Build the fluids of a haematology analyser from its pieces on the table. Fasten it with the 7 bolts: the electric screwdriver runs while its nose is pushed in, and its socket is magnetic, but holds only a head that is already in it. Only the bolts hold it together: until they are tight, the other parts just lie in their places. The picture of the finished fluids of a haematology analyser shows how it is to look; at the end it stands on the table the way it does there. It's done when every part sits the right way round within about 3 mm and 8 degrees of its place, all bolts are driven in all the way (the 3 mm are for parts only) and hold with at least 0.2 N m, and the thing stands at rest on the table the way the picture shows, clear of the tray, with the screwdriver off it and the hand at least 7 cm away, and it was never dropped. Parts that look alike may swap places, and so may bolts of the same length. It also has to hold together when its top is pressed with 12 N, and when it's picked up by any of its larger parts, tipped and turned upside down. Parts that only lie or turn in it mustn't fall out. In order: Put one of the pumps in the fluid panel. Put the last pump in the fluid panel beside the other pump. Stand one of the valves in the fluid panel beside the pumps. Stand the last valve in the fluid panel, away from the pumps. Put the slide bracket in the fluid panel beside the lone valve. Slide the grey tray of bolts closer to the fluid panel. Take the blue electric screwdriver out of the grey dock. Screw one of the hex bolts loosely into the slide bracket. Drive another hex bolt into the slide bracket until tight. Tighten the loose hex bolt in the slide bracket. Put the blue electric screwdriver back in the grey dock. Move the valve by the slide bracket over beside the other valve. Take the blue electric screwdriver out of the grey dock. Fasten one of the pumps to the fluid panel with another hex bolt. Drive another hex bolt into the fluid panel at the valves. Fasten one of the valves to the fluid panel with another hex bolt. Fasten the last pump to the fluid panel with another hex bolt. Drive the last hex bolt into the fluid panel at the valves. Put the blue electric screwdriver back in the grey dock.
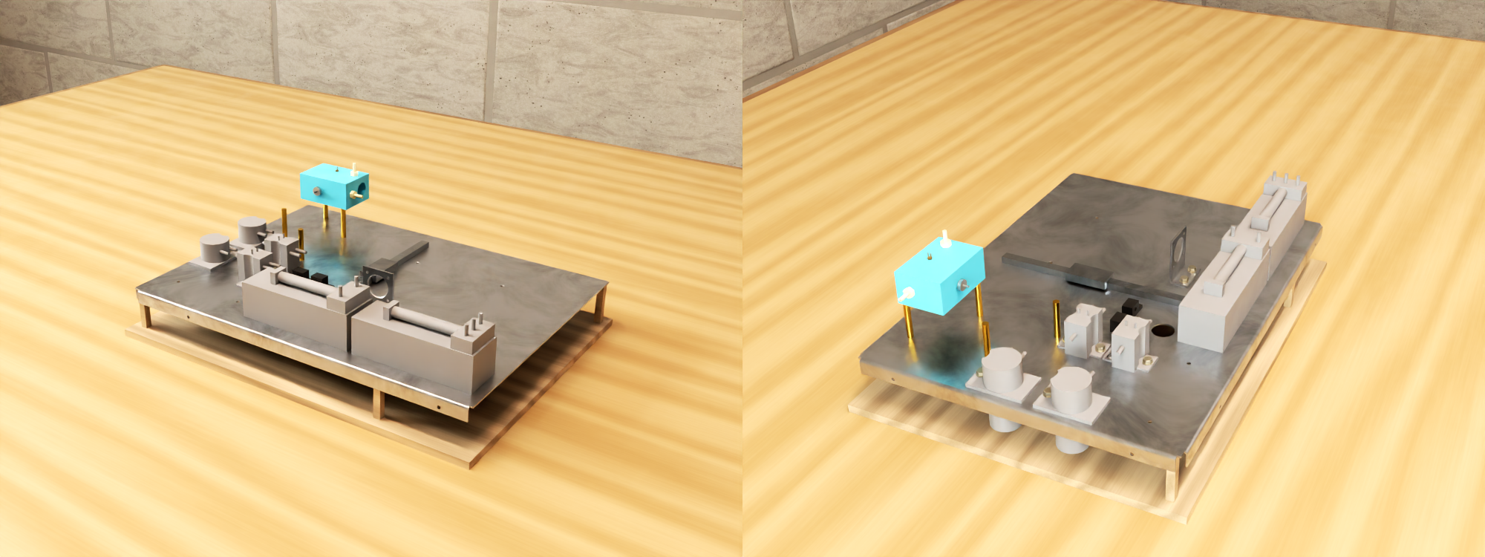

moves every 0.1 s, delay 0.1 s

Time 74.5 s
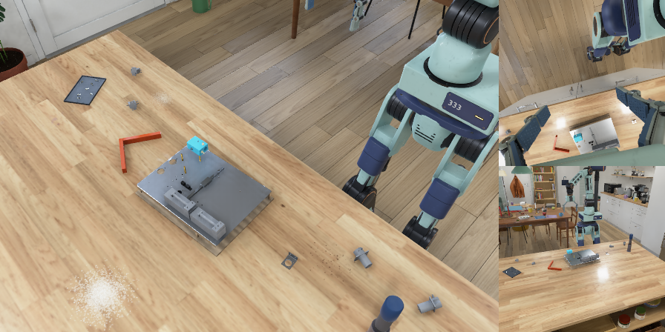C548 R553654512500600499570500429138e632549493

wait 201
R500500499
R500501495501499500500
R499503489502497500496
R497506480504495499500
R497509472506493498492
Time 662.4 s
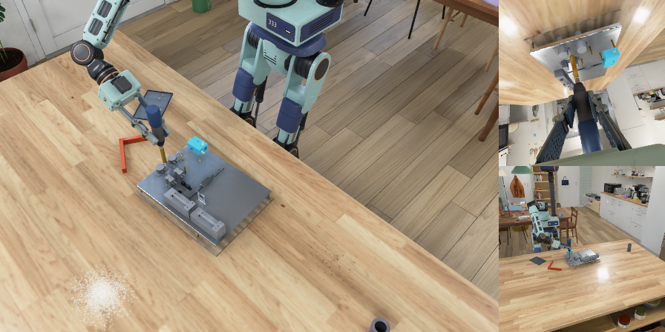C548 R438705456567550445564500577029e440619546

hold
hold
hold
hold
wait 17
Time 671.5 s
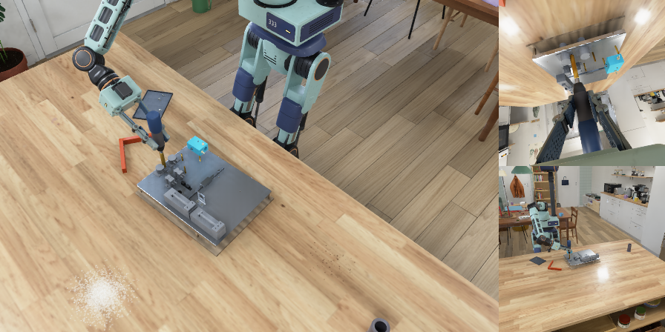C548 R437710455566550444564501577029e439623546

R499501501
R499501501
hold
hold
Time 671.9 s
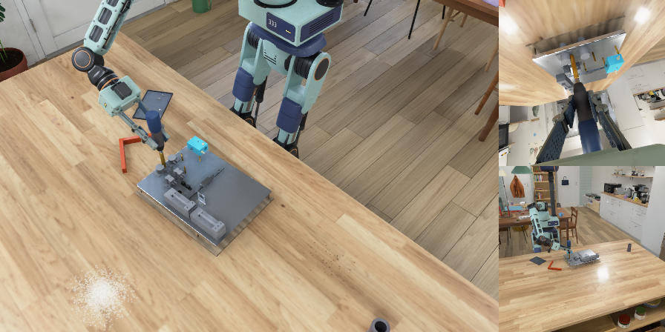C548 R437710455567549444564500577029e439624546

R500501500
hold
hold
R501500500
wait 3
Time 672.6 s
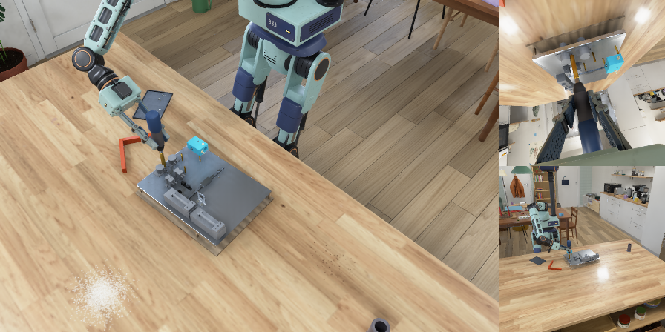C548 R437710455567550444564501577029e439623546

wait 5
R500501500
R500502500
R500504501
R500506501
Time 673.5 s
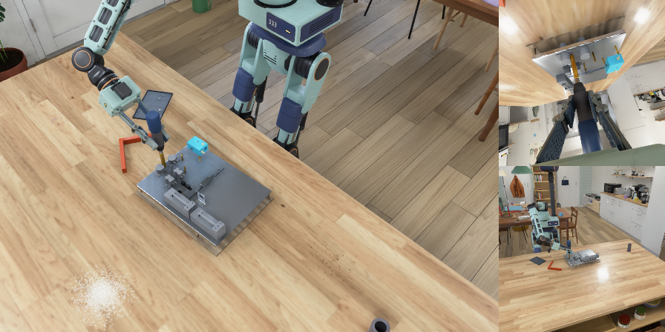C548 R437710455567550445564500577029e439624546

R501506500
R501505500
hold
hold
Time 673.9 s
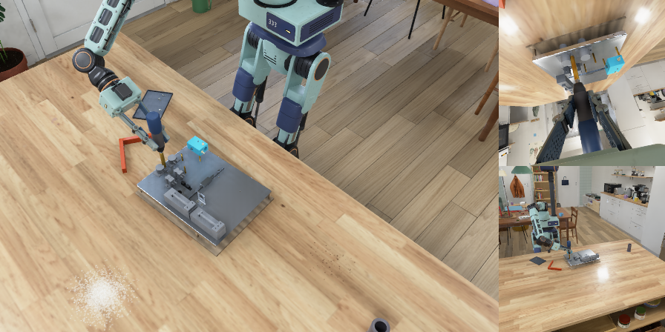C548 R437711455567550444564501577029e439624546

R501505500
hold
hold
hold
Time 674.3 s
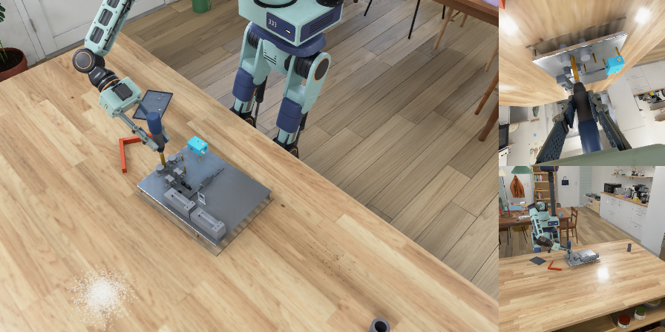C548 R437711455567550444564501577029e439624546

hold
hold
R501505500
hold
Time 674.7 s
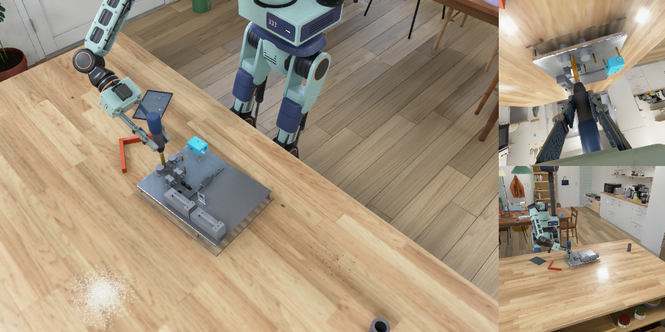C548 R437711455567550444564501577029e439625546

hold
R500504500
hold
hold
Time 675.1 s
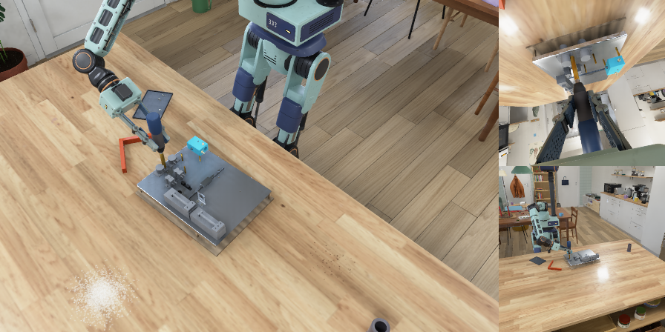C548 R437712455567549444564500577029e439625545

R501504500
hold
R501504500
hold
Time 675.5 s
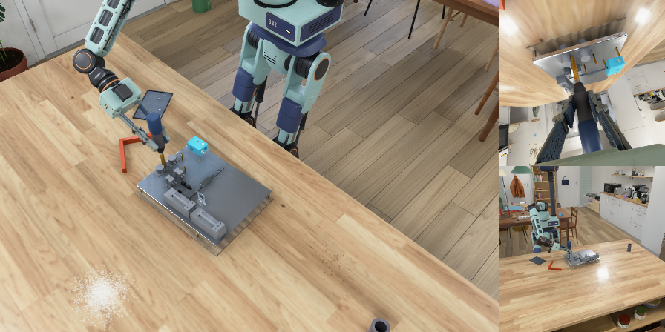C548 R437712455567550444564501577029e439625546

hold
R500504500
hold
R500505500
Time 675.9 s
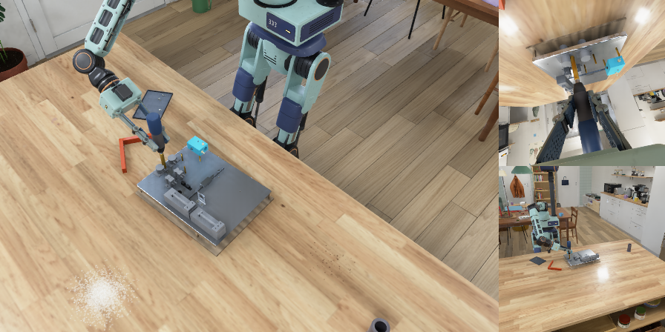C548 R437712455567549444564500577029e439625545

hold
hold
R500504501
hold
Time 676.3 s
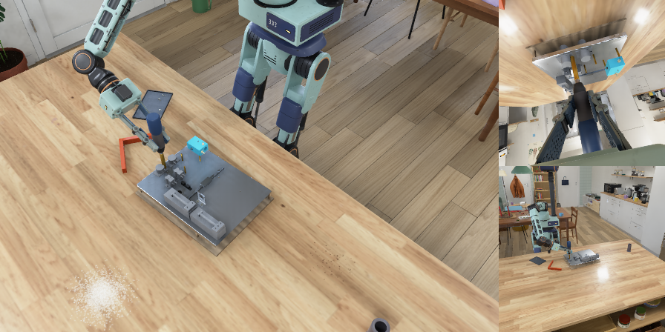C548 R437712455567550445563500577029e439626545

hold
hold
hold
hold
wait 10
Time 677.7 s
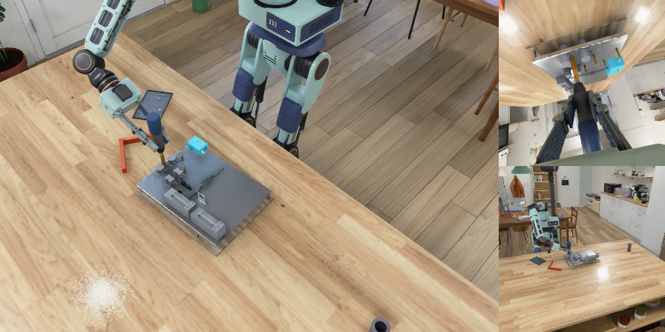C548 R437712455567549444564501577029e439625546

hold
hold
hold
hold
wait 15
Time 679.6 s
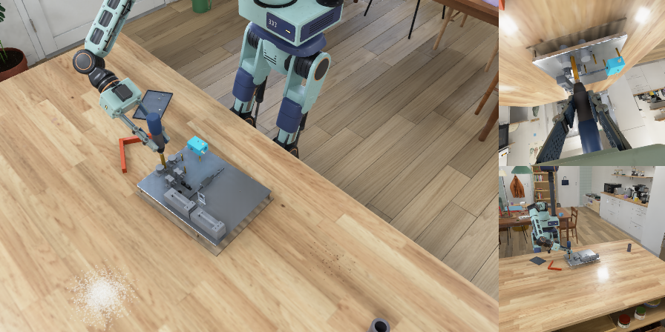C548 R437712455567549444564501577029e439625546

hold
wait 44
R500501500
R500497500
R500491500
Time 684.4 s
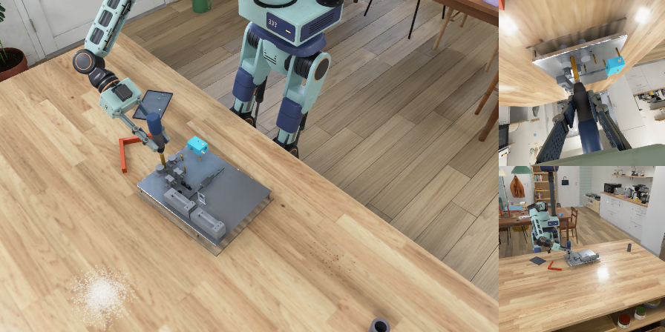C548 R437711455567549444564500577029e439624546

R501486500
R501475500501500500500
R500469501502501500500
R496477509509503497500
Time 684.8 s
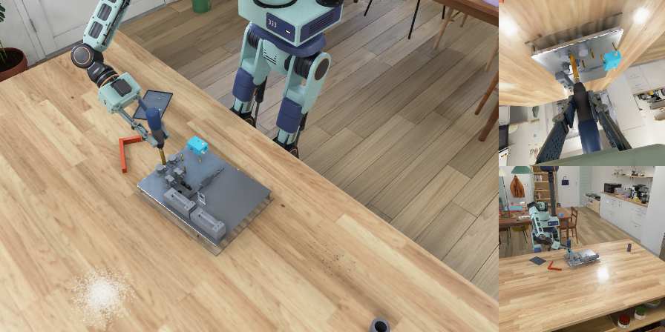C548 R437706455567550445564500577029e440620546

R492488519518507494500
R489497526523510493500
R488500528525512494500
R487501528526513494500
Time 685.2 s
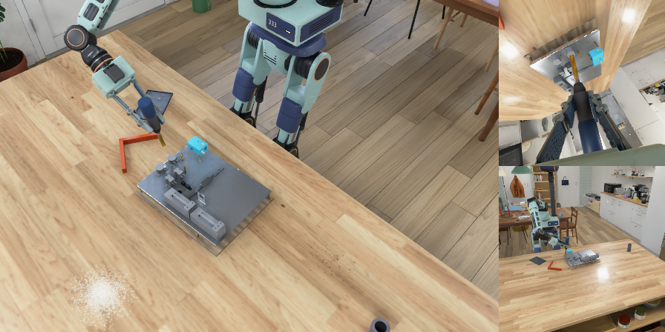C548 R434700464564560452572474565029e443609547

R487502528526513495500
R487503528525514496500
R486503528525515496500
R486504528525515497500
